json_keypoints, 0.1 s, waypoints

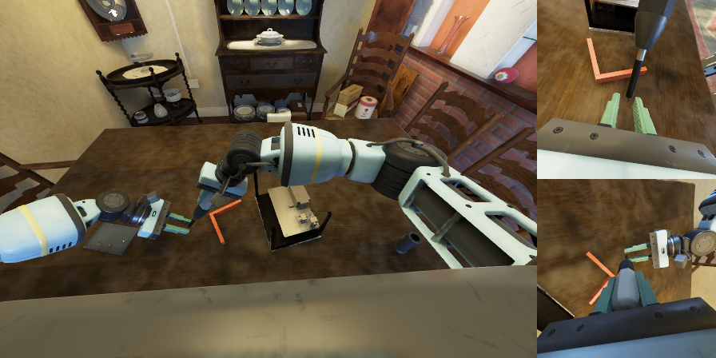R 424 144 214, -1 57 -82, 0 82 57, 33. L 426 257 67, 0 -73 -68, -100 1 0, 24. Base. Camera 142 -5 633, 64 -4 -77, -6 -100 0
{"right": {"points": [425.2, 75.1, 312.0, 424.2, 122.2, 198.6, 424.3, 165.3, 228.6]}, "left": {"points": [426.9, 344.9, 149.1, 404.2, 257.4, 67.2, 448.4, 257.1, 67.2]}, "base": [0.0, 0.0, 0.000]}

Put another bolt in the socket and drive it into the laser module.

{"right": {"points": [425.1, 76.4, 313.6, 424.4, 126.6, 202.6, 424.4, 161.7, 226.7]}, "left": {"points": [427.2, 344.7, 150.2, 404.6, 257.5, 68.0, 448.8, 257.2, 68.0]}, "base": [-0.1, -0.1, 0.000]}
